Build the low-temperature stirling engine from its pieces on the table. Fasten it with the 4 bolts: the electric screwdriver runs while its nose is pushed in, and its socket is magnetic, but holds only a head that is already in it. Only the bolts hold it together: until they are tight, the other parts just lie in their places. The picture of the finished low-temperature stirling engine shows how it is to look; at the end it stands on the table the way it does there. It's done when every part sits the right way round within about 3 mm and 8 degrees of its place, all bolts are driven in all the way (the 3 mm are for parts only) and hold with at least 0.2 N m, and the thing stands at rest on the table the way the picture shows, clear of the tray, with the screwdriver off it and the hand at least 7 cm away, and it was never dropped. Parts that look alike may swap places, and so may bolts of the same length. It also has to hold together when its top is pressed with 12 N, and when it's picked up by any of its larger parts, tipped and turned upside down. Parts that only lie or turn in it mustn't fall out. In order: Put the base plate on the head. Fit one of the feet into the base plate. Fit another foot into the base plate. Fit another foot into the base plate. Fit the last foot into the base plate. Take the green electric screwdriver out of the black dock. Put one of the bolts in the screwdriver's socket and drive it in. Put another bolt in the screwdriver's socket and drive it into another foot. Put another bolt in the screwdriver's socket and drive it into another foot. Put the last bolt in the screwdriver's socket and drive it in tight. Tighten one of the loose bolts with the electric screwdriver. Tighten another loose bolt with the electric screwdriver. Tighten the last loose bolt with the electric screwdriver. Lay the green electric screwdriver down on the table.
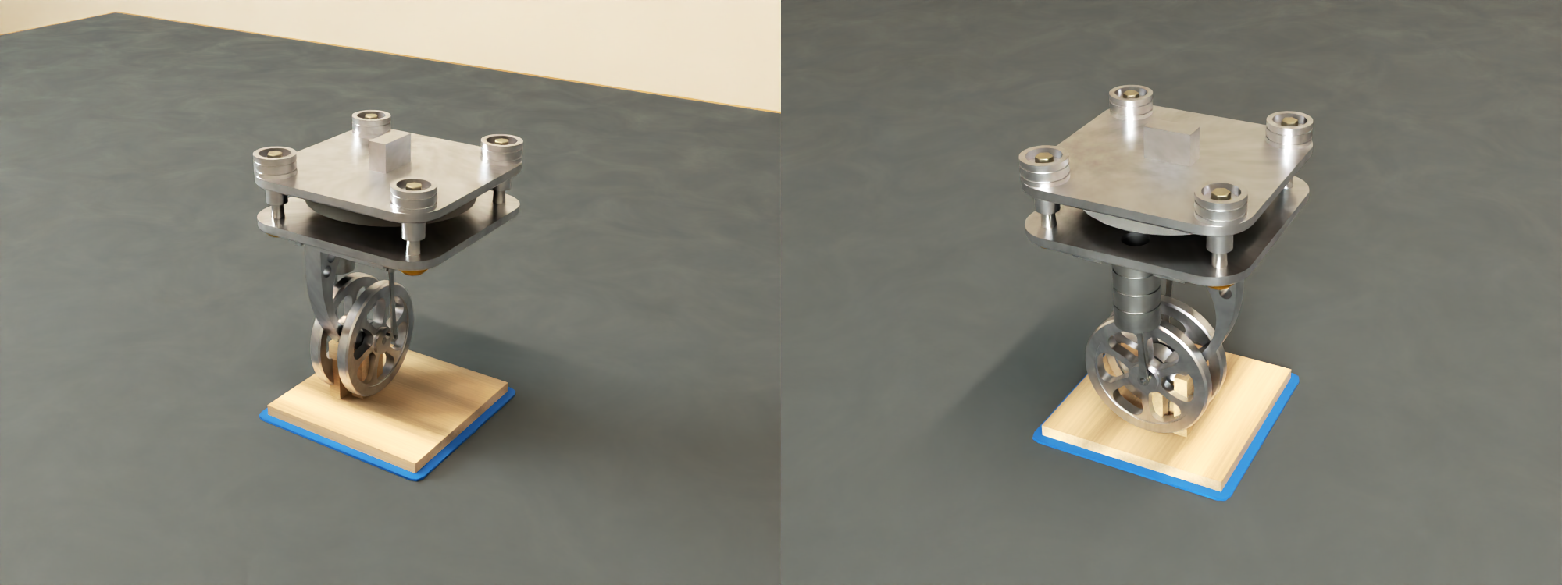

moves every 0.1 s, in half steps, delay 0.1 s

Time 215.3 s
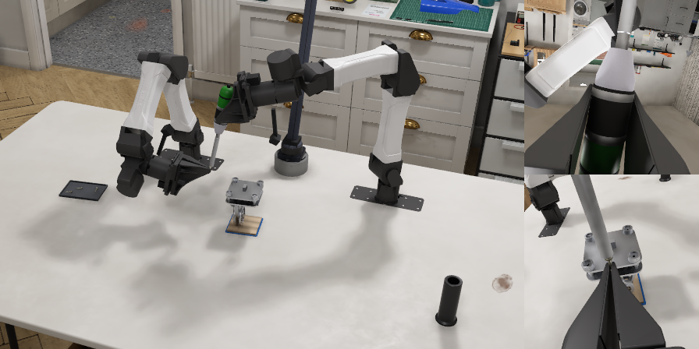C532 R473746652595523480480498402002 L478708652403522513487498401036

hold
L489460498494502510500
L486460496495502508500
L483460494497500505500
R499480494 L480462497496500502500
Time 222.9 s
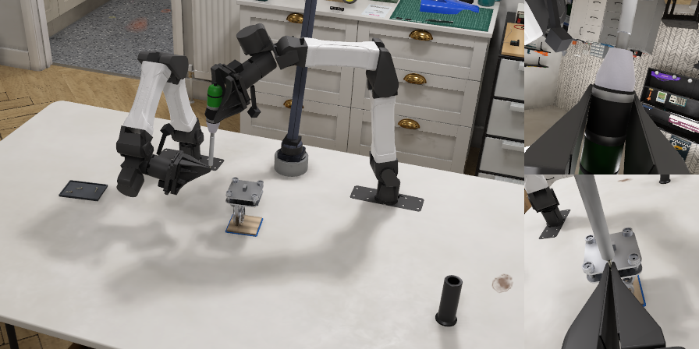C532 R473745652595522479479498402002 L473708649425538446561508421036

L495478497500478507500
L495478497499482509500
L497476498499488509500
hold
hold
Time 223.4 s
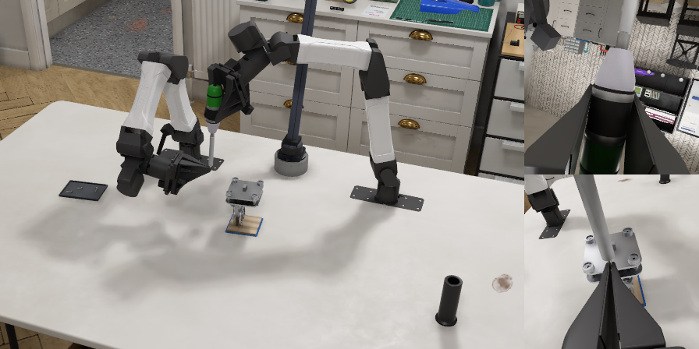C532 R473745652595522479479498402002 L473708649434539436572508431036

L496474500
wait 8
R499482494497504493514
R499482494497504493506 L496472500
R500484496497502493540 L494468499497498512500
R501492498498502496540 L492456497498498518500
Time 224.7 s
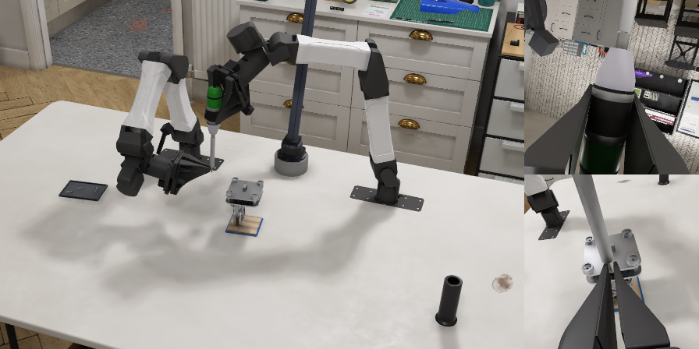C532 R473745652595522479479498402005 L473709649435540436572507431036

R499494497499502497540 L492448497496498521500
R499500497501500498540 L491440499495498523500
R502502501500498500528 L493432493496496526500
R500506500502500501500 L494428491496496526500
R502506501502500501500 L493428496495496527500
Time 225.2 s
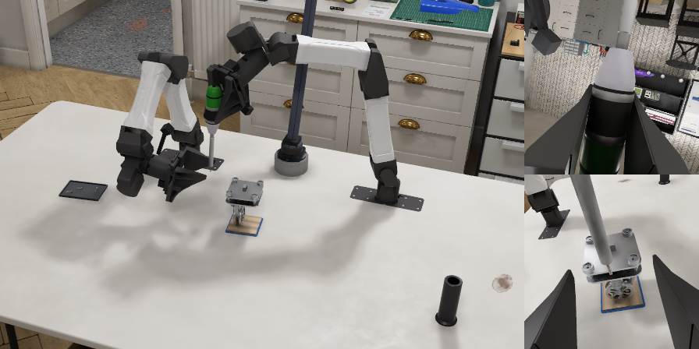C532 R473745652595522479479497402074 L473708648434539436572508431036

L495430497496498526500
L497436493495500523500
L497440501496508521500
L502442504496514518500
L506446506497522517500
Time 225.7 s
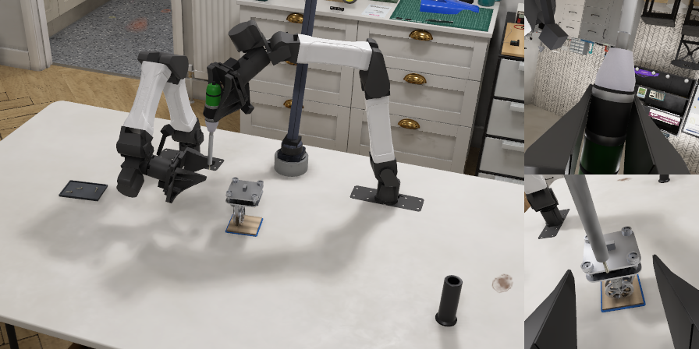C532 R473746652595522479479498402074 L473707649431539439569508428036

L507448507496528514500
L509450508495532511500
L510452511495534511500
L510452514494536513500
L510454514495536511500
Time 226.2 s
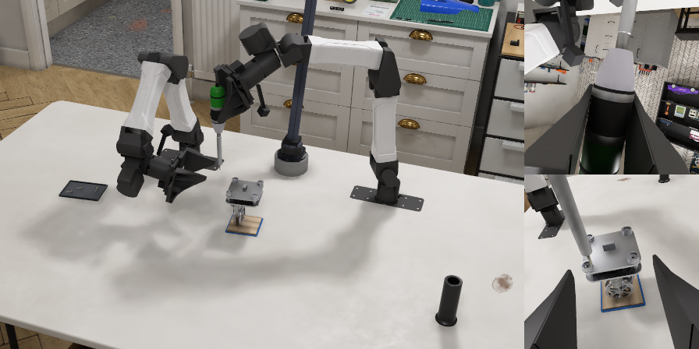C532 R473746652595522479479498402074 L476710653420545460547505412036

L510456511495532511500
L506456509494528513500
L501456506492522516500
L498454503494516517500
L494454499
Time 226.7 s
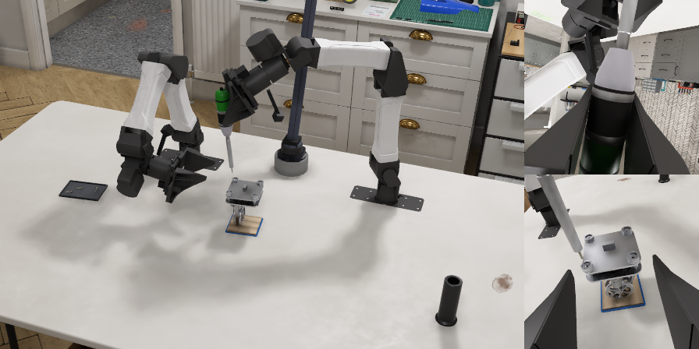C532 R473746652595522479479498402074 L480714656416551481524504403036

L490450496493504522500
hold
L487442494
hold
hold
hold
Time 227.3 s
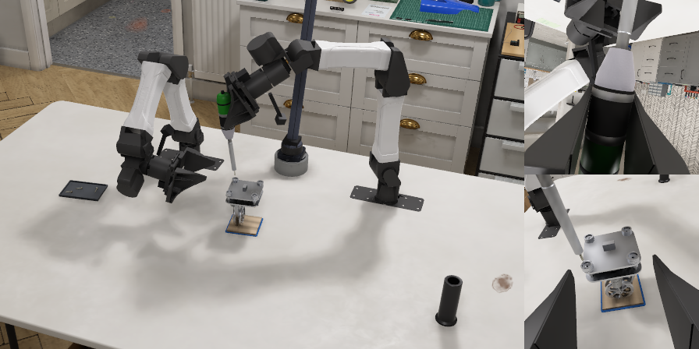C532 R473746652595522479479498402074 L481716657416552483522504402036

hold
hold
hold
hold
hold
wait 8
